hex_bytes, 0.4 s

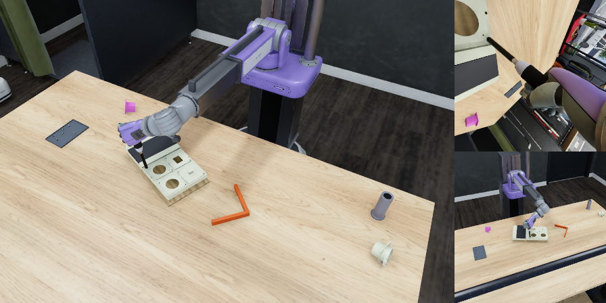R -327 832 932, -43 34 84, -74 41 -54, 0, tips 36 65 102, 19 31 73, 5 29 74, -8 26 70, -18 29 64. Base. Camera 1021, 1 71 71, 100 -1 0

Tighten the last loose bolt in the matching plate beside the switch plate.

83C79E7AF8057608B9FFF800800800800800800800800800800800800800800800800800800
